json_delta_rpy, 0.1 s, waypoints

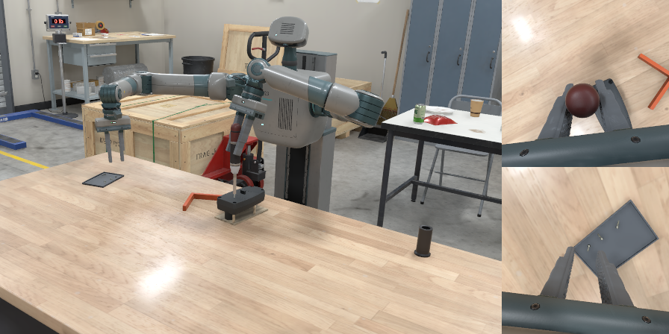R 565 -468 83, -3 4 -100, 84 -55 -4, 34. L 624 159 256, 33 -11 -94, -34 -94 0, 33. Camera 1917 1129 730, -78 -54 -31, -58 81 3

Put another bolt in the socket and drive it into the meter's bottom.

{"right": {"position": {"x": -0.7, "y": -12.8, "z": -26.0}, "rotation": {"roll": -1.7, "pitch": -1.0, "yaw": -1.4}, "grip": 0.30}, "left": {"position": {"x": 0.4, "y": 0.8, "z": 1.7}, "rotation": {"roll": -0.2, "pitch": -0.2, "yaw": 0.1}, "grip": 0.12}}
